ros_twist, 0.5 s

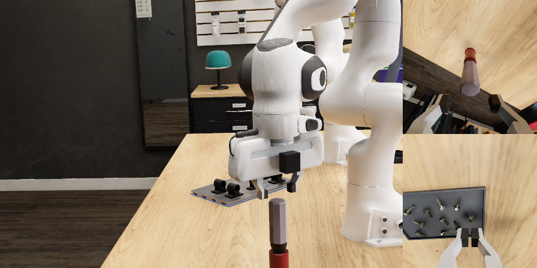R 225 -678 33, 0 1 -100, -100 4 0, 4. L 289 721 238, 0 0 -100, -82 -57 0, 56. Camera 286 1829 600, 13 -97 -22, -99 -12 -5

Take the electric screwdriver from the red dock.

right_twist: {linear: {x: -0.003, y: 0.000, z: -0.012}, angular: {x: 0.00, y: 0.00, z: 0.00}}
right_gripper: {position: 0.007}
left_twist: {linear: {x: 0.002, y: -0.002, z: -0.018}, angular: {x: 0.00, y: 0.00, z: 0.00}}
left_gripper: {position: 0.056}
